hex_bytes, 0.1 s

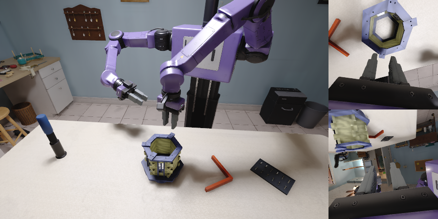R -101 384 655, 84 34 -42, 45 0 89, 34. L 27 402 499, 0 100 0, -83 0 56, 29. Base. Camera 620, 1 56 83, 100 -1 0

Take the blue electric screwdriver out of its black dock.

7DC7DC85E7CB8007ECA437EF7957FF8018017C7B00845801850
